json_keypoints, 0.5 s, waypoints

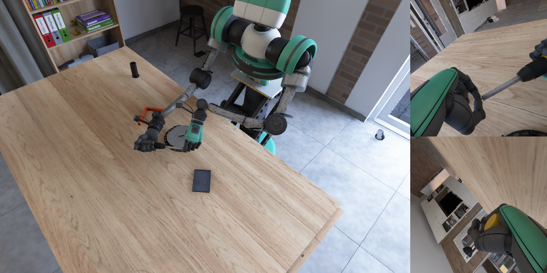R 742 -52 906, 58 51 63, 58 28 -77, 0, tips 36 65 102, 20 35 71, 6 34 70, -9 31 65, -22 30 62. L 582 49 833, 36 -9 -93, -71 -68 -21, 0, tips 18 -41 106, 19 -54 107, 7 -45 63, -10 -43 56, -22 -42 51. Base. Camera 1036 639 1774, -46 -47 -75, -72 69 1
{"right": {"points": [672.3, -113.6, 830.2, 736.6, -54.9, 913.4, 748.1, -49.2, 898.0], "thumb": [36.4, 65.1, 102.0], "index": [19.6, 35.1, 71.5], "middle": [5.9, 34.0, 70.4], "ring": [-9.0, 30.7, 65.4], "little": [-21.6, 30.0, 62.4]}, "left": {"points": [538.2, 59.3, 943.9, 574.6, 42.1, 830.5, 588.7, 55.6, 834.7], "thumb": [17.7, -41.3, 105.5], "index": [18.9, -53.7, 107.2], "middle": [6.6, -45.3, 62.7], "ring": [-9.7, -42.7, 55.6], "little": [-21.7, -41.9, 50.8]}, "base": [0.0, 0.0, 0.000]}

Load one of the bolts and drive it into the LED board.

{"right": {"points": [672.3, -113.7, 830.9, 737.1, -55.0, 913.7, 748.5, -49.3, 898.3], "thumb": [33.6, 71.5, 98.4], "index": [21.5, 43.1, 55.6], "middle": [6.3, 44.0, 59.5], "ring": [-10.0, 43.6, 52.3], "little": [-22.6, 40.1, 44.6]}, "left": {"points": [519.4, 39.5, 933.8, 577.3, 43.4, 828.3, 589.7, 56.2, 837.4], "thumb": [18.4, -46.4, 102.9], "index": [20.0, -48.2, 104.0], "middle": [6.6, -44.6, 63.4], "ring": [-9.8, -42.9, 55.3], "little": [-21.3, -41.9, 50.8]}}
